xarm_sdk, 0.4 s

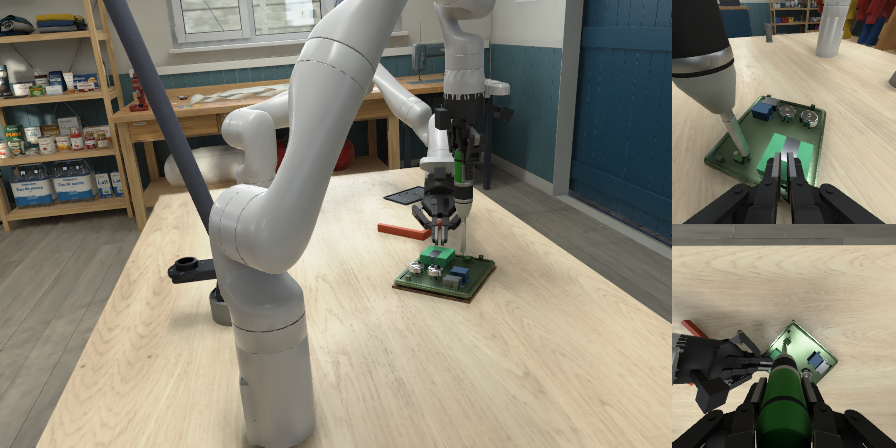R 467 65 977, 1 1 -100, 0 -100 -1, 37. L 434 115 822, -29 -79 -54, -94 35 0, 6. Camera 71 -945 1265, 12 93 -34, 99 -16 -7
right.set_servo_cartesian([467.2, 64.8, 977.2, -179.6, -0.5, 0.1])
right.set_gripper_position(369)
left.set_servo_cartesian([434.5, 114.9, 822.4, 179.9, -57.2, -110.3])
left.set_gripper_position(60)

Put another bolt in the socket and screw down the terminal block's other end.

right.set_servo_cartesian([467.1, 64.8, 977.2, -179.5, -0.6, 0.1])
right.set_gripper_position(282)
left.set_servo_cartesian([435.5, 114.9, 813.1, 180.4, -56.8, -110.2])
left.set_gripper_position(80)
